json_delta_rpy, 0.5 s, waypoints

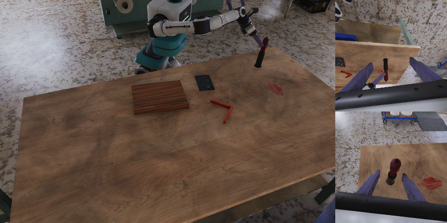R 632 75 939, 59 34 -73, 49 -87 0, 70. L 410 319 1042, 50 -29 -82, 50 87 0, 118. Base. Camera 682 -1444 1693, -30 65 -70, 91 42 0

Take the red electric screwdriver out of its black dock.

{"right": {"position": {"x": 40.9, "y": 13.0, "z": -48.3}, "rotation": {"roll": 0.0, "pitch": -0.1, "yaw": 0.0}}, "left": {"position": {"x": 0.1, "y": 0.0, "z": -0.1}}}
